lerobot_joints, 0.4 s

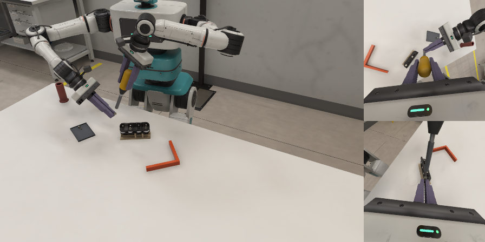R joints 83 50 -97 108 -66 46 -49, 422 -44 106, -4 69 -72, 100 5 0, 4. L joints 99 39 -79 108 -71 80 51, 417 43 266, 2 -42 -91, -36 -85 39, 36. Torso joints 315. Base. Camera 1291 561 799, -77 -25 -59, -30 95 -2
{"right_j1.pos": 83.2, "right_j2.pos": 49.9, "right_j3.pos": -97.4, "right_j4.pos": 108.0, "right_j5.pos": -65.8, "right_j6.pos": 45.6, "right_j7.pos": -49.5, "right_grip.pos": 3, "left_j1.pos": 99.4, "left_j2.pos": 38.7, "left_j3.pos": -78.7, "left_j4.pos": 107.9, "left_j5.pos": -70.9, "left_j6.pos": 79.9, "left_j7.pos": 50.8, "left_grip.pos": 28, "t1.pos": 314.6, "forward.pos": 0.0, "left.pos": 0.0, "turn_left.pos": 0.0}

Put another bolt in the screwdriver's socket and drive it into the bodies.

{"right_j1.pos": 84.1, "right_j2.pos": 49.6, "right_j3.pos": -97.6, "right_j4.pos": 108.1, "right_j5.pos": -66.3, "right_j6.pos": 46.5, "right_j7.pos": -48.3, "right_grip.pos": 0, "left_j1.pos": 99.0, "left_j2.pos": 38.4, "left_j3.pos": -78.9, "left_j4.pos": 107.8, "left_j5.pos": -71.2, "left_j6.pos": 79.5, "left_j7.pos": 51.1, "left_grip.pos": 0, "t1.pos": 314.7, "forward.pos": 0.0, "left.pos": 0.0, "turn_left.pos": 0.0}
